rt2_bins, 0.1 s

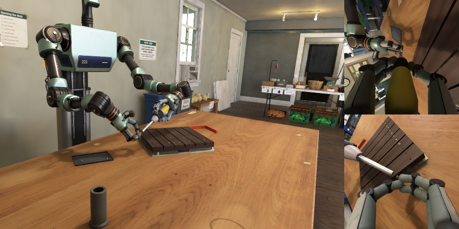R 616 -134 835, 33 67 -67, 48 -73 -49, 0, tips 0 -4 129, 12 3 130, -12 2 130. L 621 -13 910, -4 -87 -50, 27 47 -84, 23, tips 0 21 145, 12 -17 146, -12 -21 146. Base. Camera 1344 -899 1168, -57 79 -21, 80 59 5

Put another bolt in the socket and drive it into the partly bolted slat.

0 128 129 129 126 130 128 255 128 128 128 128 128 128 128 128 128 128 128 128 128 128 128 239 128 128 128 128 128 128 128 128 128 128 128 128
